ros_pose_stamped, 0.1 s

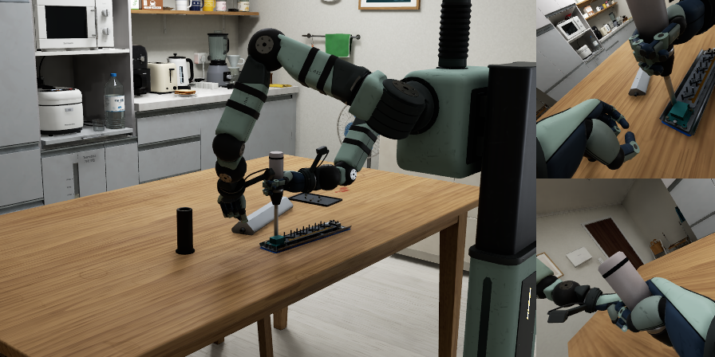R 423 187 931, -33 94 -2, 94 33 2, 0, tips 13 41 100, 18 43 103, 4 30 98, -11 38 100. L 455 255 842, -13 -28 -95, -90 43 0, 2, tips 14 -29 90, 15 -50 92, 6 -36 62, -9 -34 55. Base. Camera -628 1447 1326, 63 -75 -23, -76 -64 1
right_pose: {position: {x: 0.4230, y: 0.1868, z: 0.9313}, orientation: {x: -0.406, y: -0.588, z: -0.409, w: 0.567}}
right_gripper: {position: 0.0000}
right_thumb: {thumb_x: 0.0127, thumb_y: 0.0413, thumb_z: 0.0997}
right_index: {index_x: 0.0179, index_y: 0.0426, index_z: 0.1027}
right_middle: {middle_x: 0.0042, middle_y: 0.0300, middle_z: 0.0975}
right_ring: {ring_x: -0.0105, ring_y: 0.0379, ring_z: 0.0998}
left_pose: {position: {x: 0.4555, y: 0.2545, z: 0.8422}, orientation: {x: 0.529, y: -0.834, z: 0.083, w: 0.133}}
left_gripper: {position: 0.0015}
left_thumb: {thumb_x: 0.0143, thumb_y: -0.0290, thumb_z: 0.0902}
left_index: {index_x: 0.0152, index_y: -0.0502, index_z: 0.0919}
left_middle: {middle_x: 0.0057, middle_y: -0.0361, middle_z: 0.0623}
left_ring: {ring_x: -0.0086, ring_y: -0.0339, ring_z: 0.0551}
base: {forward: 0.0000, left: 0.0000, turn_left: 0.000}

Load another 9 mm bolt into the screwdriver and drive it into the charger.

right_pose: {position: {x: 0.4231, y: 0.1864, z: 0.9280}, orientation: {x: -0.406, y: -0.587, z: -0.409, w: 0.568}}
right_thumb: {thumb_x: 0.0220, thumb_y: 0.0638, thumb_z: 0.0865}
right_index: {index_x: 0.0159, index_y: 0.0201, index_z: 0.0870}
right_middle: {middle_x: 0.0042, middle_y: 0.0280, middle_z: 0.0962}
right_ring: {ring_x: -0.0095, ring_y: 0.0353, ring_z: 0.0993}
left_pose: {position: {x: 0.4558, y: 0.2547, z: 0.8420}, orientation: {x: 0.529, y: -0.834, z: 0.083, w: 0.133}}
left_gripper: {position: 0.0016}
left_thumb: {thumb_x: 0.0144, thumb_y: -0.0293, thumb_z: 0.0902}
left_index: {index_x: 0.0152, index_y: -0.0498, index_z: 0.0918}
left_middle: {middle_x: 0.0056, middle_y: -0.0362, middle_z: 0.0618}
left_ring: {ring_x: -0.0086, ring_y: -0.0338, ring_z: 0.0549}
base: {forward: 0.0000, left: 0.0001, turn_left: 0.000}
